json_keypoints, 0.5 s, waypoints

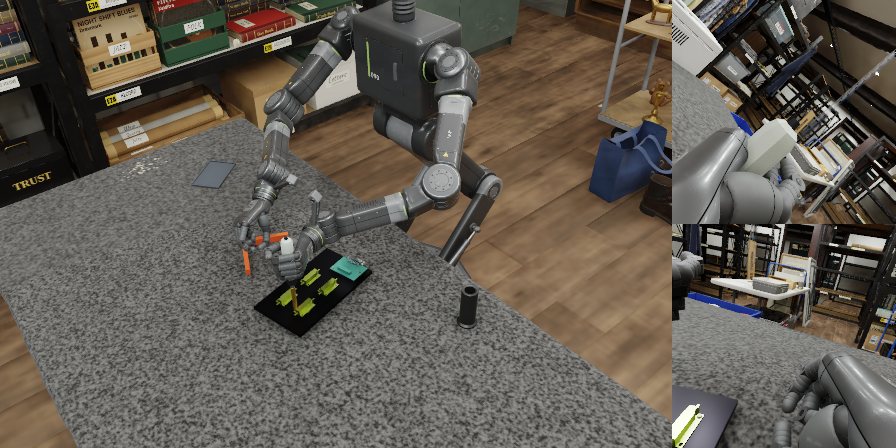R 646 145 93, 26 51 -82, 94 5 33, 1, tips 17 35 107, 18 59 107, 6 43 74, -10 40 67, -21 39 60. L 715 293 199, 96 -28 4, -28 -95 -14, 0, tips 34 -65 102, 21 -41 64, 5 -39 65, -9 -35 60, -22 -33 58. Base. Camera 1223 1295 1155, -46 -64 -61, -78 62 -5
{"right": {"points": [614.7, 83.7, 191.7, 636.1, 144.3, 89.8, 656.1, 145.5, 96.9], "thumb": [17.2, 35.0, 106.8], "index": [18.3, 59.4, 107.4], "middle": [6.1, 43.3, 74.1], "ring": [-10.2, 40.2, 66.5], "little": [-21.4, 39.4, 59.9]}, "left": {"points": [599.7, 326.9, 193.5, 711.9, 283.2, 197.2, 717.4, 302.3, 200.0], "thumb": [34.5, -64.6, 101.9], "index": [20.8, -40.9, 64.2], "middle": [5.5, -39.1, 64.7], "ring": [-9.0, -35.3, 60.5], "little": [-21.9, -33.2, 57.7]}, "base": [0.0, 0.0, 0.000]}

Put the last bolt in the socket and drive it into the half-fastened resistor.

{"right": {"points": [615.2, 84.2, 191.4, 636.4, 144.8, 89.4, 656.8, 145.9, 96.6], "thumb": [17.1, 35.1, 106.8], "index": [18.3, 58.6, 107.7], "middle": [6.1, 43.2, 74.1], "ring": [-10.3, 40.2, 65.7], "little": [-21.2, 39.3, 60.0]}, "left": {"points": [599.1, 326.9, 183.3, 711.3, 283.3, 187.0, 716.8, 302.3, 189.8], "thumb": [34.3, -64.9, 102.0], "index": [21.3, -47.0, 57.2], "middle": [5.4, -47.2, 59.8], "ring": [-11.0, -43.3, 55.4], "little": [-22.0, -39.3, 49.8]}}
